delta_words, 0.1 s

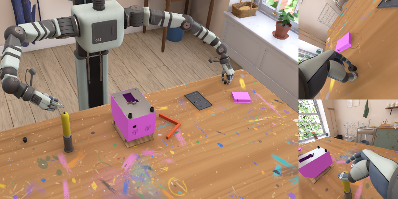R -323 932 1091, 60 62 51, 65 0 -76, 23, tips 12 15 105, 13 64 105, 5 37 62, -8 34 55. L 562 1198 1698, 0 100 0, -58 0 81, 18, tips 13 -18 105, 12 -61 105, 5 -36 62, -9 -34 55. Base. Camera 1218, 4 63 78, 100 -7 0

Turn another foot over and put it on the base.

R right 0 tipaway 0 close 1t500501500m500500500r500500499 L right 0 tipaway 0 close 4t500496500i500503500m500500499r500500499 B500500500
